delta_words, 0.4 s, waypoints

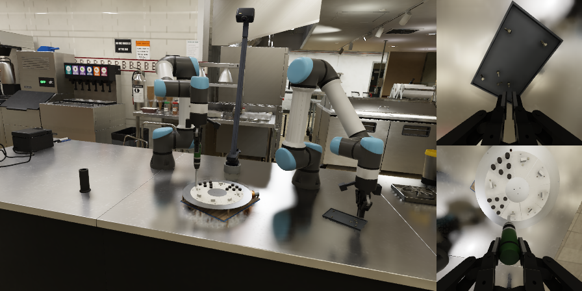R -77 292 1119, -1 100 -1, -2 -1 -100, 30. L 596 485 952, 3 100 0, 20 0 98, 8. Camera 532, 1 25 97, 100 -5 0

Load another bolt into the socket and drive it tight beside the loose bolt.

R right 1 tipaway 0 close 30 L left 4 down 14 ccw 1 open 1
